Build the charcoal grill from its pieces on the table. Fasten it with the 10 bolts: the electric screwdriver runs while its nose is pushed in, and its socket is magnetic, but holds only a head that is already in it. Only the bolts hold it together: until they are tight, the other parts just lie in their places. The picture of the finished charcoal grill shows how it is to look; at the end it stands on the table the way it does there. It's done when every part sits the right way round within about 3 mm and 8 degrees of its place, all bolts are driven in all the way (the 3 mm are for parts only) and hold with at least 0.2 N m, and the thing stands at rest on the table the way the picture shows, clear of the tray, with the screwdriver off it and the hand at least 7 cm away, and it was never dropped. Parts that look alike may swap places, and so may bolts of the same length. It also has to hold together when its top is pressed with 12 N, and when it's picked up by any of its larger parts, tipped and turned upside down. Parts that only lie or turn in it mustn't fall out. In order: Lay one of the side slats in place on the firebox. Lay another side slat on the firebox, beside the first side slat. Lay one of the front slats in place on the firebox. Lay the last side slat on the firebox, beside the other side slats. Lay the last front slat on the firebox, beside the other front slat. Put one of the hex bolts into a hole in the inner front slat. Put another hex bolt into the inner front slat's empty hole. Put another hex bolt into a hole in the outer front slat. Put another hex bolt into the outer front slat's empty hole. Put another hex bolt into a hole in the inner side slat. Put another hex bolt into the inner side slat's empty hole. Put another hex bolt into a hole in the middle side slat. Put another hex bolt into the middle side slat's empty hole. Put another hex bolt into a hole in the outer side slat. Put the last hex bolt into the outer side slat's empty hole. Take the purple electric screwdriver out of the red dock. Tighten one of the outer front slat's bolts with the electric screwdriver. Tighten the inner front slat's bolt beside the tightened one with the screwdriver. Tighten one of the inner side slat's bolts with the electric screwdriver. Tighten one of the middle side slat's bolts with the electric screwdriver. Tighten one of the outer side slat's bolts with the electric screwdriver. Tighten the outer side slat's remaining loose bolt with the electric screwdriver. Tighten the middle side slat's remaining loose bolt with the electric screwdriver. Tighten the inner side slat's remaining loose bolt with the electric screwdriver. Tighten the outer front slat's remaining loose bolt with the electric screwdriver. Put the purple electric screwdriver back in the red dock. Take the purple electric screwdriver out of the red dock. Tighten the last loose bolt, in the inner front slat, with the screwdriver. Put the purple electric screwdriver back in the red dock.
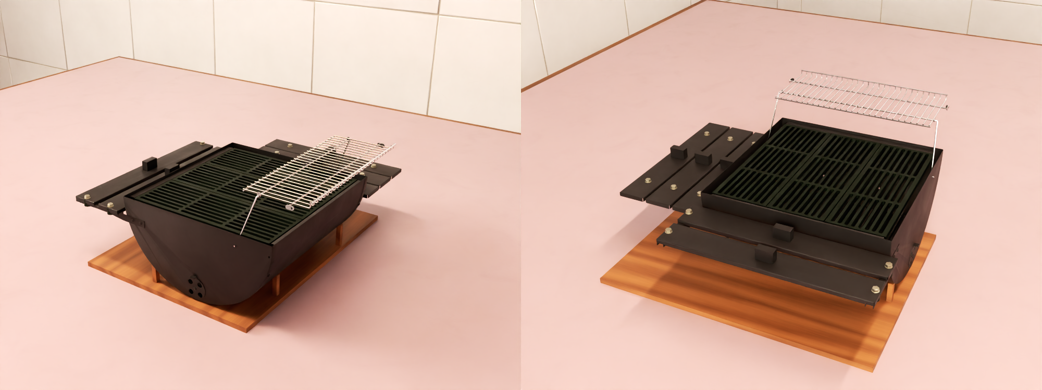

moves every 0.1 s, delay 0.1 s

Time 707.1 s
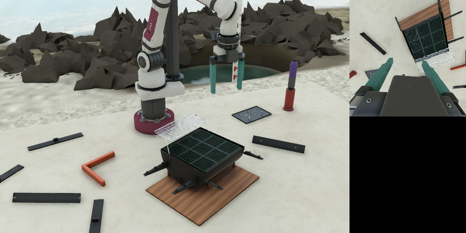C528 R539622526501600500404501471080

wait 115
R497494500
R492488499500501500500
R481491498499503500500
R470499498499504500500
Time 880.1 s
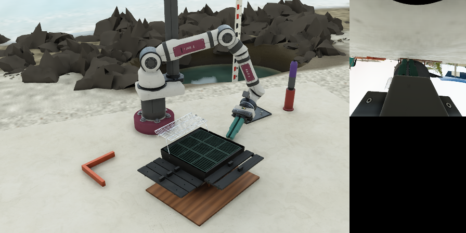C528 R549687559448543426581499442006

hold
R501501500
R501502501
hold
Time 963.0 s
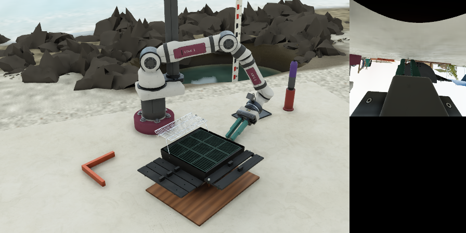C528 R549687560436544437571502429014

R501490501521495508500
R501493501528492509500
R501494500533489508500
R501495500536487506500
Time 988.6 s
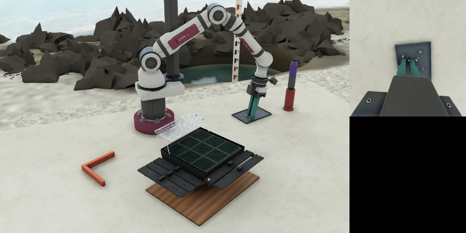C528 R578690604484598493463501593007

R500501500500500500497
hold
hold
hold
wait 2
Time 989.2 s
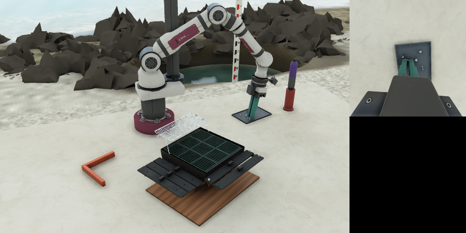C528 R578690604484598493463501593006

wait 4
R500494500500499500500
R499485499500496501500
R496482496500487503500
R493485492500477507500
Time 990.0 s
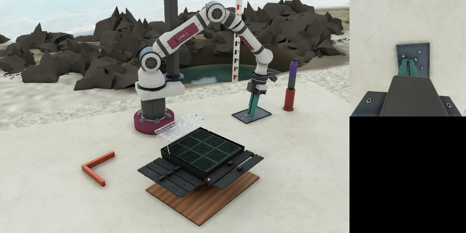C528 R577686604483598492458500591006

R491489488500469510500
R489491486501463513500
R488493485502461515500
R488494484503460516500
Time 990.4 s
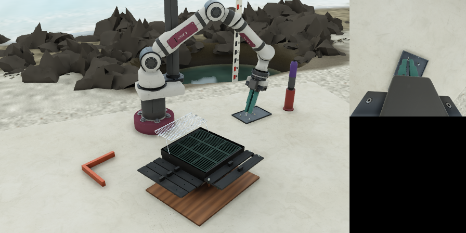C528 R573681599474595483420489559006

R488496484504460516500
R488496485505461517500
R487496484506462519500
R487497483506462520500
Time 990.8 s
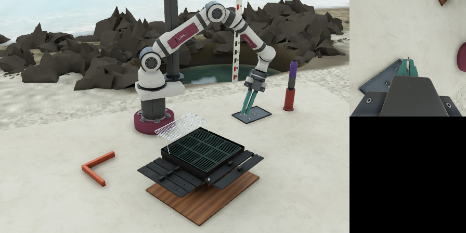C528 R567679592465589472407465504006

R488497483507463521500
R489497482508464522500
R489498482508464524500
R488499483509465524500
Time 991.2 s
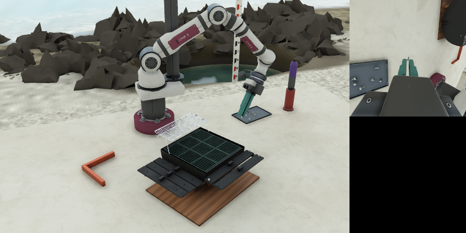C528 R562678584457581460435442451006

R488499483509467525500
R489499482510468526500
R489500482510468527500
R489501482511469528500
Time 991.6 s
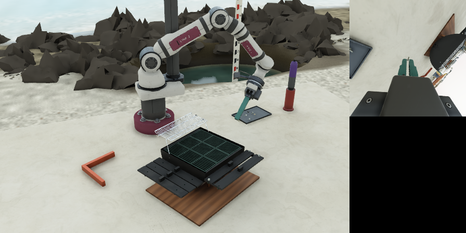C528 R557677576451570449492437422006

R490501481511470530500
R490502481511471530500
R491502483511474530500
R492503484511476529500
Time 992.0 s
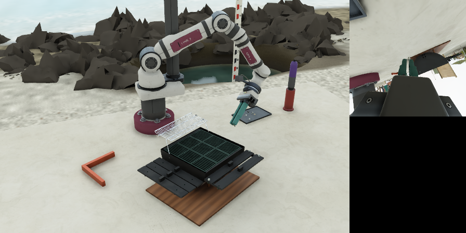C528 R552678567448556436556466425006

R493504485510479527500
R494506486509482524500
R495508488508485521500
R496511491506488517500
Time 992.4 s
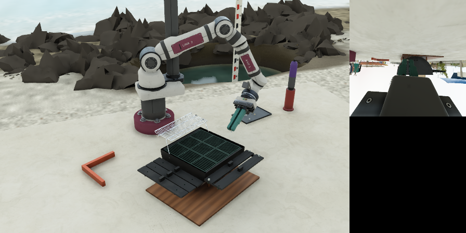C528 R550680561447547429580499440006

R497513494504493511500
R499515496502497505500
R500512498
R501507500500499500500
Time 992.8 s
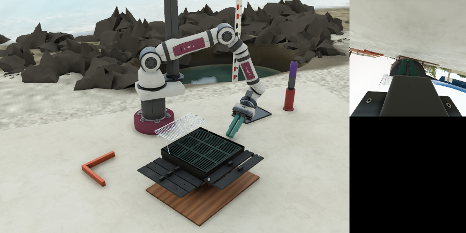C528 R549686559447543427584514447006

R501504500
R500503500
R500502501
hold
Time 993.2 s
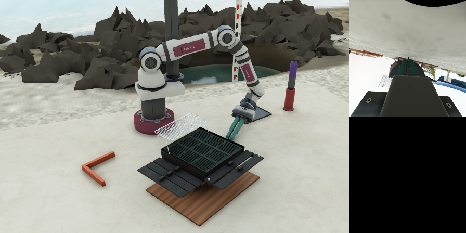C528 R549688559448543426584513448006

R500502501
hold
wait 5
R500502501501500499514
R500502501501500499508
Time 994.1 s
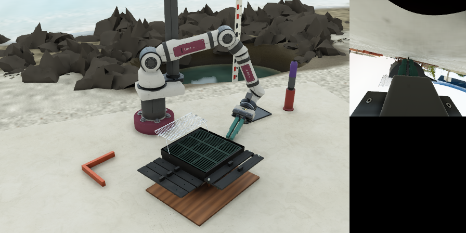C528 R549688559448542426584513448006

hold
hold
hold
hold
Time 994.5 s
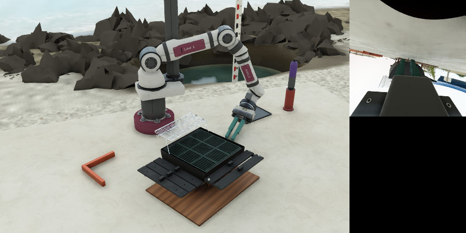C528 R549688559448543426585513448014

R501497500500501500500
R501491501500502498500
R502487502500506494500
R501488501500512488500
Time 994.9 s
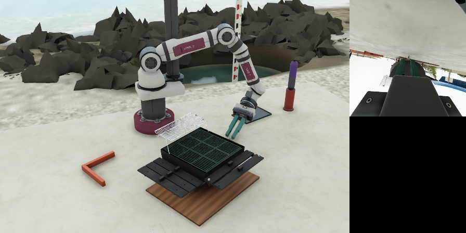C528 R549686559447544428584511446014

R500492500500518482500
R499494500500524477500
R500495501499528476500
R500496501498529476500
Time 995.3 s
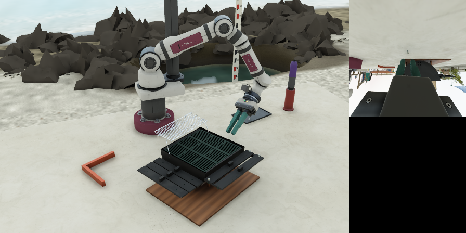C528 R549682560443561444563489424014

R500497500497531476500
R500498499497532477500
R500498499497533478500
R499498500496534479500
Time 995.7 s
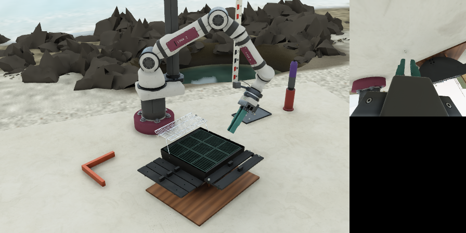C528 R549681560448579467514470406014

R499498500496534481500
R500499500496535481500
R500499500496536482500
R500499500497537483500
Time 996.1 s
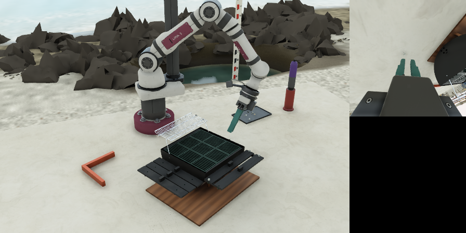C528 R549680560462591486456469416014

R500499500497536483500
R500500500497535485500
R500500499497534486500
R500500499498531488500
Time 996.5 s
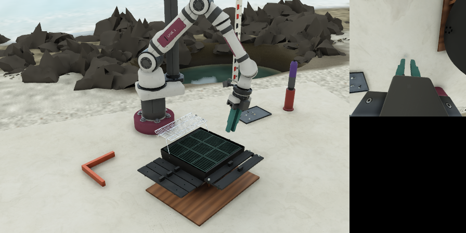C528 R549680560481598498413482454014

R500500500499527490500
R500501501499523491500
R499502501499519493500
R499503500499515495500
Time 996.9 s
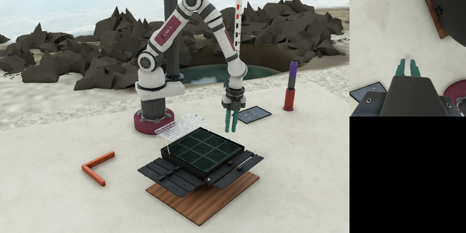C528 R549681560496600500400496492014

R500504500500511496500
R500502500500506498500
hold
hold
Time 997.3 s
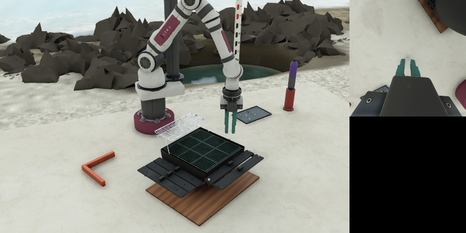C528 R549682560500600500400500506014

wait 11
R500503500
R501509501
R501512501
R501511500500500499500
